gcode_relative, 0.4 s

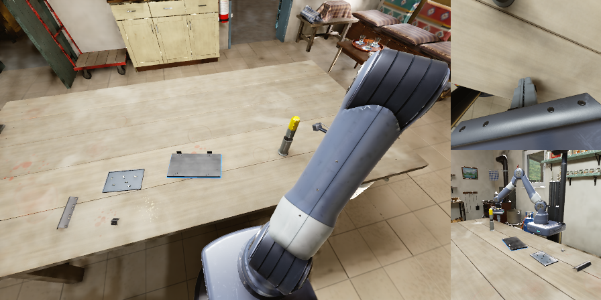R 336 -350 61, 0 0 -100, 60 -80 0, 1. Base. Camera 14 133 690, 60 -16 -78, -25 -97 0

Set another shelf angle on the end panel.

G91 G1 X0.8 Y41.0 Z70.1 A-0.2 B-0.1 C2.1 S0.0
